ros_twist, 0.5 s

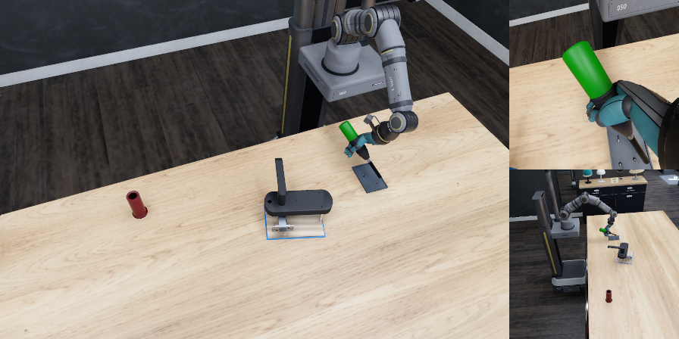R 463 -182 835, 7 -75 -66, -72 42 -56, 0, tips 14 42 100, 19 49 103, 5 35 101. Base. Camera 1120 -767 1789, -58 22 -79, 35 94 0

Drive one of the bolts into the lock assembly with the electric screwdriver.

twist: {linear: {x: 0.000, y: -0.028, z: -0.009}, angular: {x: 0.00, y: -0.03, z: 0.05}}
gripper: {position: 0.000}
thumb: {thumb_x: 0.000, thumb_y: 0.000, thumb_z: 0.000}
index: {index_x: 0.000, index_y: 0.000, index_z: 0.000}
middle: {middle_x: 0.000, middle_y: 0.000, middle_z: 0.000}
cmd_vel: {linear: {x: 0.000, y: 0.000}, angular: {z: 0.000}}
